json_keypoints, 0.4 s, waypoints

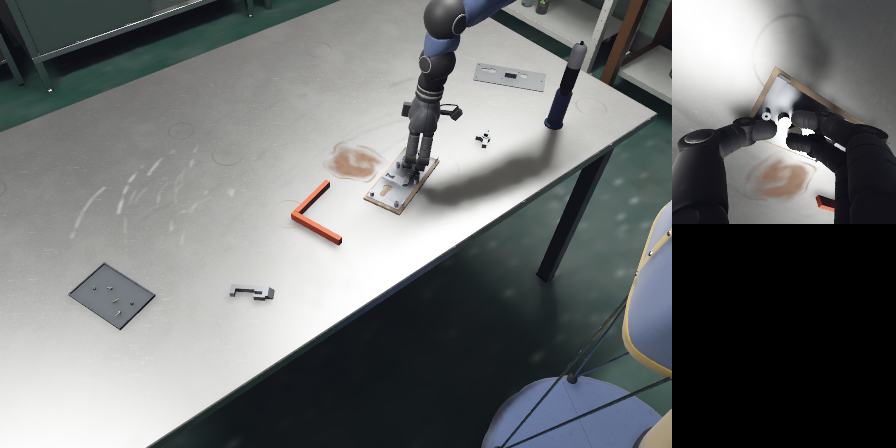R 693 -197 15, 5 14 -99, -45 89 11, 13, tips 0 -20 159, 15 17 161, -15 13 159. Base. Camera 305 797 997, 34 -56 -76, -86 -52 0
{"arm": {"points": [686.9, -213.9, 133.4, 700.2, -211.0, 13.1, 685.5, -182.1, 16.5], "thumb": [0.0, -19.7, 158.6], "index": [15.2, 17.5, 160.6], "middle": [-15.2, 13.3, 159.5]}, "base": [0.0, 0.0, 0.000]}

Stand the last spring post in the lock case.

{"arm": {"points": [685.5, -212.5, 145.3, 699.4, -210.6, 24.9, 683.5, -179.4, 28.7], "thumb": [0.0, -21.3, 158.7], "index": [15.2, 17.4, 160.8], "middle": [-15.2, 15.5, 159.5]}}
